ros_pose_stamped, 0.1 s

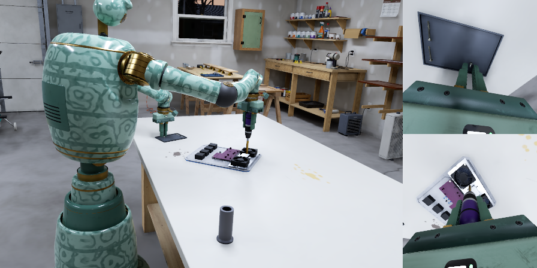R 553 -405 162, 1 0 -100, -7 -100 0, 32. L 500 105 19, 0 0 -100, -98 18 0, 12. Base. Camera -716 -1223 557, 72 63 -28, 66 -75 4
right_pose: {position: {x: 0.5534, y: -0.4049, z: 0.1624}, orientation: {x: -0.999, y: 0.034, z: -0.007, w: 0.001}}
right_gripper: {position: 0.0316}
left_pose: {position: {x: 0.4998, y: 0.1045, z: 0.0189}, orientation: {x: -0.642, y: 0.767, z: 0.000, w: 0.001}}
left_gripper: {position: 0.0121}
base: {forward: 0.0000, left: 0.0000, turn_left: 0.000}

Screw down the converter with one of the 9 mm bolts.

right_pose: {position: {x: 0.5530, y: -0.4051, z: 0.1608}, orientation: {x: -0.999, y: 0.034, z: -0.007, w: 0.001}}
right_gripper: {position: 0.0001}
left_pose: {position: {x: 0.5001, y: 0.1054, z: 0.0164}, orientation: {x: -0.642, y: 0.767, z: -0.001, w: 0.002}}
base: {forward: 0.0001, left: 0.0002, turn_left: 0.000}
